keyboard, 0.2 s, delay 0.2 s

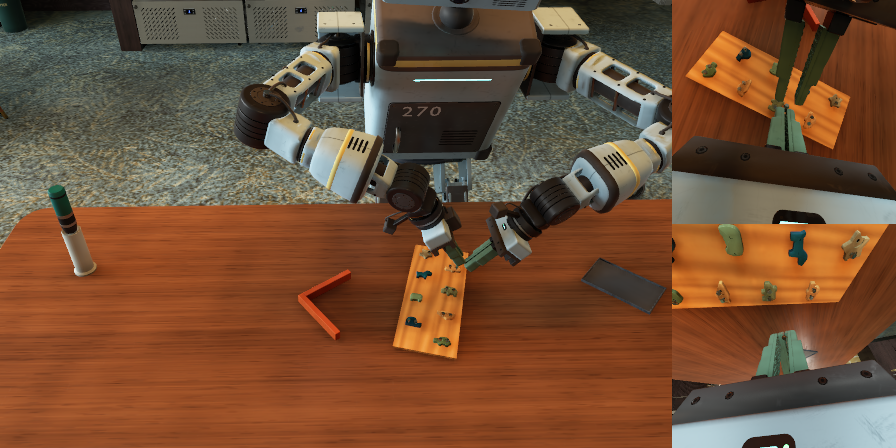R 247 793 880, 55 84 1, -1 0 100, 12. L 278 813 880, -66 75 -2, -2 0 100, 2. Base. Camera 893, 0 63 78, 100 0 0

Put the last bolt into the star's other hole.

R> d1 f2 L> x2
